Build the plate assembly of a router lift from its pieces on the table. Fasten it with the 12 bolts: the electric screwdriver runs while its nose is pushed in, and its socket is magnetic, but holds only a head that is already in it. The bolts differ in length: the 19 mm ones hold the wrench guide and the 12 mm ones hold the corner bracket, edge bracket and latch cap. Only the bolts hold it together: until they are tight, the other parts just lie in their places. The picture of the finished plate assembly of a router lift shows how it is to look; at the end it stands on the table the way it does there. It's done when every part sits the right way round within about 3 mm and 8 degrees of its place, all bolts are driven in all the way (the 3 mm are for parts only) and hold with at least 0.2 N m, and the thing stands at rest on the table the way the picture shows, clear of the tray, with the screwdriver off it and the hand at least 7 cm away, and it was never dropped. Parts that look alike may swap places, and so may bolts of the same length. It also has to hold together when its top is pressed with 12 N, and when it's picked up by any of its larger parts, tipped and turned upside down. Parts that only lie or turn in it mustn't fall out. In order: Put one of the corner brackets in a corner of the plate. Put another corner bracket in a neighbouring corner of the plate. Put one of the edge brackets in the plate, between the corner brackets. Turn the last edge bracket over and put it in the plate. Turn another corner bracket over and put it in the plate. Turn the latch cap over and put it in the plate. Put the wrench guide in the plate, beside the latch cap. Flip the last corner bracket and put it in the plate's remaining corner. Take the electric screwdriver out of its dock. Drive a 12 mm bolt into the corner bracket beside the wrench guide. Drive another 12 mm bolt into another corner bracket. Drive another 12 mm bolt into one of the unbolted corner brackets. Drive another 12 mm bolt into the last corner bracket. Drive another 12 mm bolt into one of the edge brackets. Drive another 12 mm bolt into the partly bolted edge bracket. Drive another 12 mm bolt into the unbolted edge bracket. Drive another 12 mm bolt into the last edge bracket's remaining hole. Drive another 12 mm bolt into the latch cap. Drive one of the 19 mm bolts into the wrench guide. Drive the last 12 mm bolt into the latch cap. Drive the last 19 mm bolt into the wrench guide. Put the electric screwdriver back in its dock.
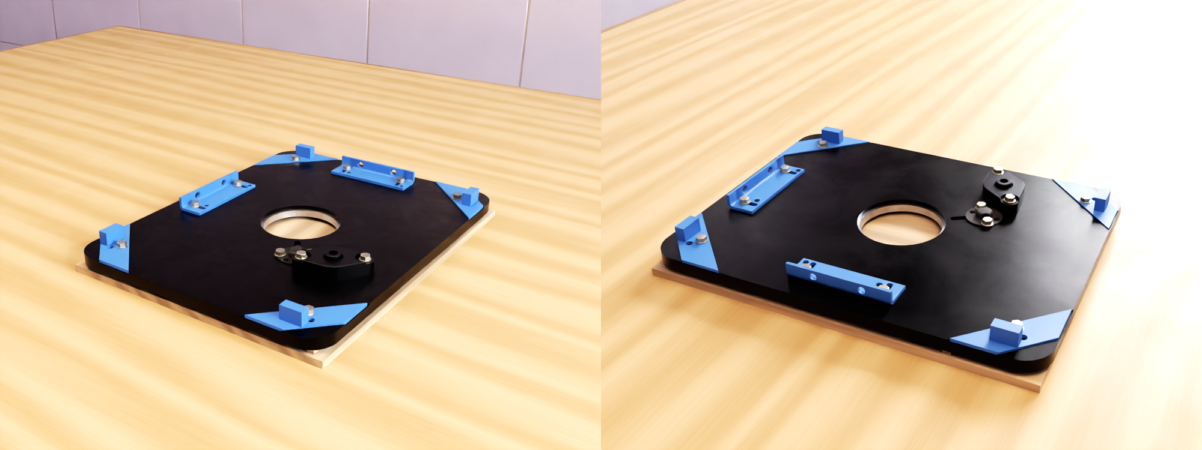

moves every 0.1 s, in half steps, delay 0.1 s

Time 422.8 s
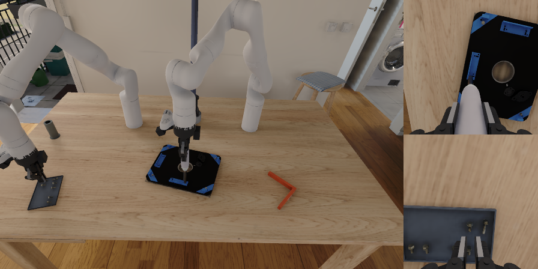C540 R345685395500600500470500595010e379548439 L489647398499600500506500600029e537540455

R502526502
R500514500
R500512502
R500508502
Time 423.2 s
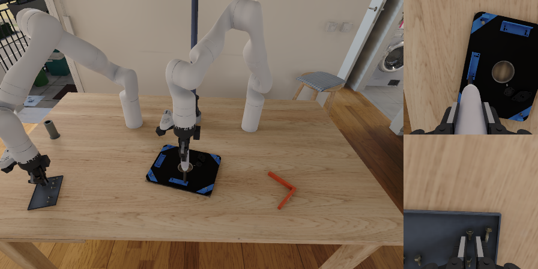C540 R346691395500600500470500595010e377551437 L489647398499600500506500600029e537540455

R500504500
R500504498
hold
R500502498
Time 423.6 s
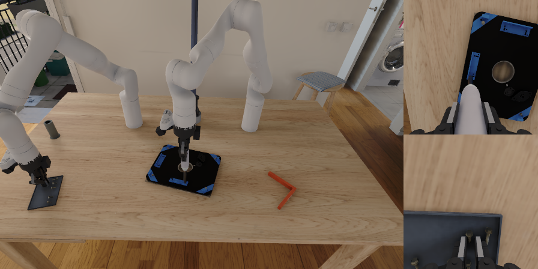C540 R346692395500600500470500595010e377552436 L489647398499600500506500600029e537540455

hold
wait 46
R500500500500500500490
hold
hold
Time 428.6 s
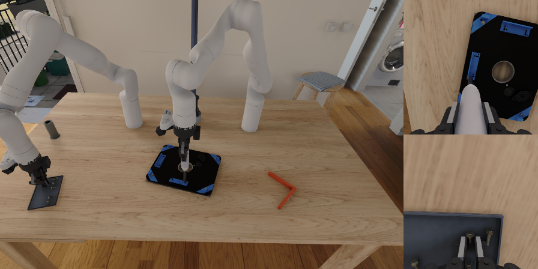C540 R346692395500600500470500595010e377552436 L489647398499600500506500600029e537540455

hold
hold
L500500500
L500502500
L500504500
